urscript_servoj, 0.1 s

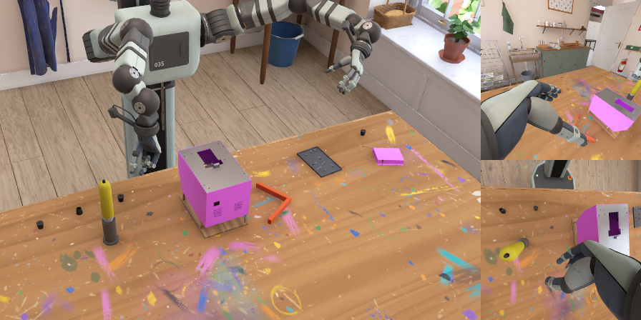R joints 125 -12 -46 60 -69 -45 -77, 590 -276 269, 38 -55 -74, -36 65 -67, 19, tips 12 17 105, 13 61 105, 5 36 62, -8 34 56. L joints 141 57 22 61 -11 -71 -10, 550 378 389, -16 -77 -61, -98 21 0, 81, tips 13 10 103, 18 -89 104, 3 -89 105, -11 -90 102. Torso joints 705. Base. Camera 1664 -603 1218, -67 40 -63, 47 88 7
servoj([2.1744, -0.2032, -0.8010, 1.0486, -1.2120, -0.7807, -1.3424]) # right
rq_move(196) # right
set_thumb([0.012, 0.017, 0.105]) # right
set_index([0.013, 0.061, 0.105]) # right
set_middle([0.005, 0.036, 0.062]) # right
set_ring([-0.008, 0.034, 0.056]) # right
servoj([2.4538, 0.9943, 0.3796, 1.0648, -0.1900, -1.2366, -0.1715]) # left
rq_move(0) # left
set_thumb([0.013, 0.010, 0.103]) # left
set_index([0.018, -0.089, 0.104]) # left
set_middle([0.003, -0.089, 0.105]) # left
set_ring([-0.011, -0.090, 0.102]) # left
set_torso([0.705])
set_base([0.000, 0.000, 0.0000])

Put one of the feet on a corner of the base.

servoj([2.2425, -0.0742, -0.7309, 1.1786, -1.2076, -0.8417, -1.3362]) # right
rq_move(198) # right
set_thumb([0.012, 0.018, 0.105]) # right
set_index([0.012, 0.060, 0.105]) # right
set_middle([0.005, 0.036, 0.063]) # right
servoj([2.4527, 0.9954, 0.3784, 1.0668, -0.1909, -1.2343, -0.1733]) # left
set_torso([0.707])
